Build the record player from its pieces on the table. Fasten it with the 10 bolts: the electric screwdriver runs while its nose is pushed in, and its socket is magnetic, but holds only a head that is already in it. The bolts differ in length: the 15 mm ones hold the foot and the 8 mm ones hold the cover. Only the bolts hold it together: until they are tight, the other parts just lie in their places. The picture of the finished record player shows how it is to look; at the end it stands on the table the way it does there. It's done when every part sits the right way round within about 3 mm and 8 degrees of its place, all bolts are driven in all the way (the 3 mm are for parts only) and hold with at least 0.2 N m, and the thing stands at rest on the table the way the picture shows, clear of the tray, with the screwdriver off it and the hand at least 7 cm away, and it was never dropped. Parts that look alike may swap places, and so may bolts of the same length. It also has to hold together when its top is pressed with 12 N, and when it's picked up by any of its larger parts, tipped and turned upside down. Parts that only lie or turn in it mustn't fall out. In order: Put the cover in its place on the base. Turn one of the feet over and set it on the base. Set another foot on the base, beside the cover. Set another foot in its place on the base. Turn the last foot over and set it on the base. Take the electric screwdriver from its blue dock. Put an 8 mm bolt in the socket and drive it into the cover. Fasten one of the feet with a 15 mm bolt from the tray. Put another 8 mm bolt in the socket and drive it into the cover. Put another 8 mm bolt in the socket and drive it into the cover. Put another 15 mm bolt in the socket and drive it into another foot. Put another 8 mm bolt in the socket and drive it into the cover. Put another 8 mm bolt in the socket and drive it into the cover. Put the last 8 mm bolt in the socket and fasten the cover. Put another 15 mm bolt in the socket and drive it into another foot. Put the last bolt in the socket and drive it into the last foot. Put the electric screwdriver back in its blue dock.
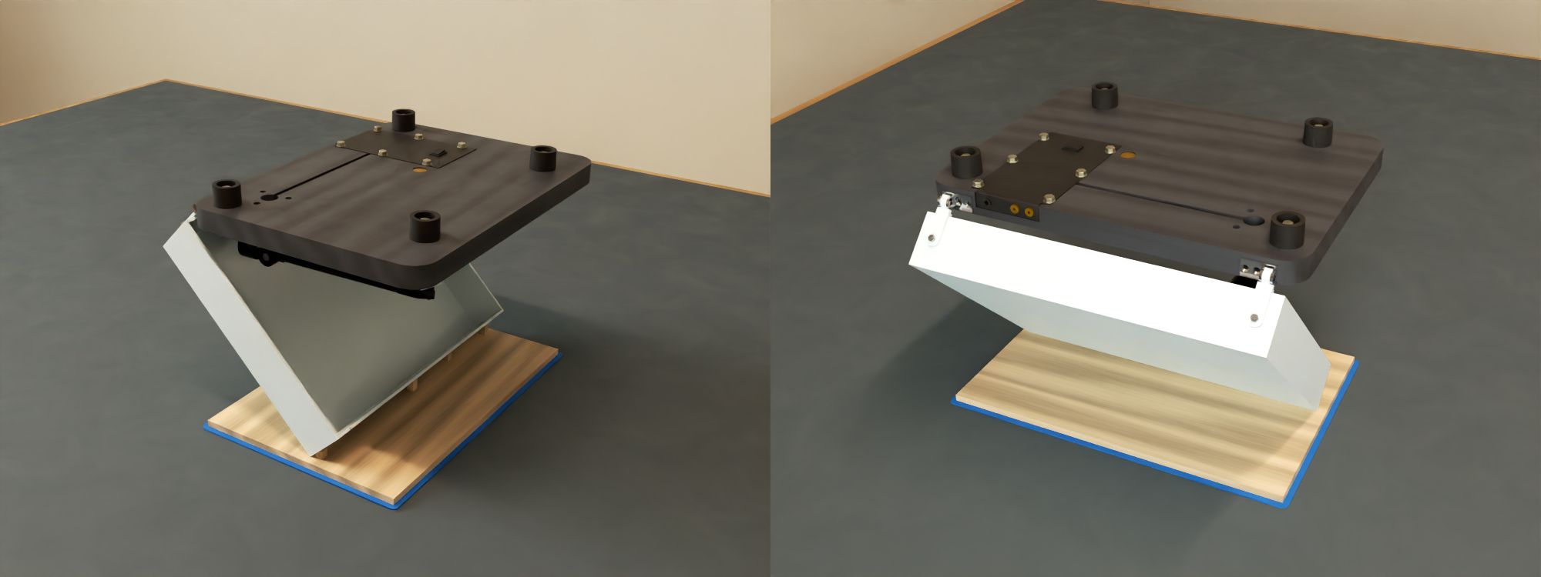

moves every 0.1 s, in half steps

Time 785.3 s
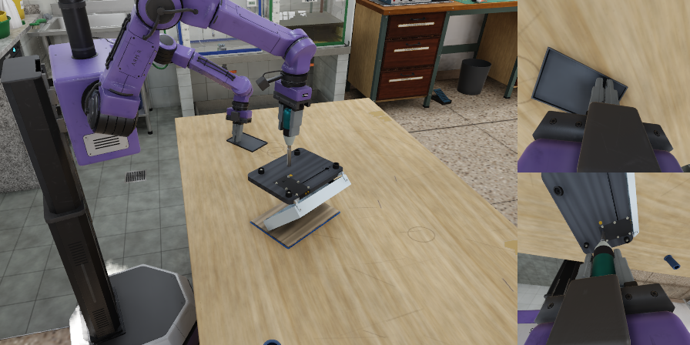C533 R520629493494600495558499419035e449542473 L477706624486595472409499542006e410614637

L505498511
L506498515502500499500
L506498515503500498500
L505500511508500494500
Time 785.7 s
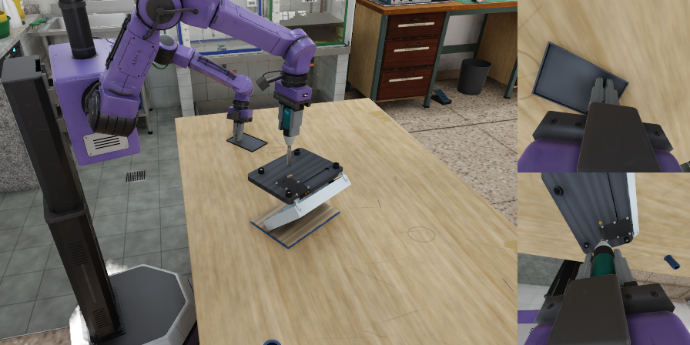C533 R520629493494600495558499419035e449542473 L478705626487595473409499542006e410614637

L502500506514500493500
L500502500522500490500
L499502498531500486500
L498502497538500484500
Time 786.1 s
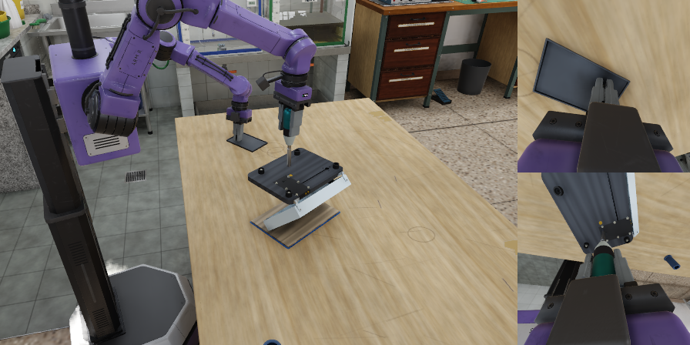C533 R520629493494600495558499419035e449542473 L479706626492598485409499542006e409611638

L499500498535500484500
L499500498529500485500
L500500500518500490500
hold
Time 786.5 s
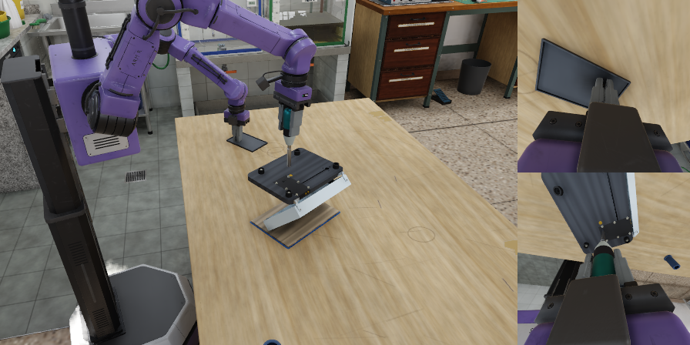C533 R520629493494600495558499419035e449542473 L479706626499600499409499542006e409604638

hold
hold
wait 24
L500500500502496499500
L503500501502480499500
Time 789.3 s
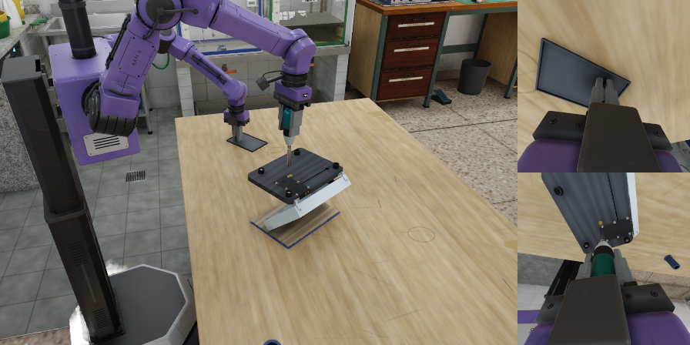C533 R520629493494600495558499419035e449542473 L479706626500600500409499541006e410604638

L504502499500470500500
L503504498500472500500
hold
L499504498
